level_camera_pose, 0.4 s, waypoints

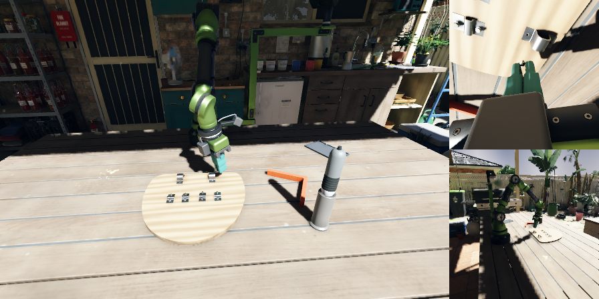R -19 356 557, 19 97 14, -59 0 81, 6. Camera 422, -1 47 88, 100 2 0
R495589389519597514441500581006

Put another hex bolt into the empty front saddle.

R493589388512599500506500600003
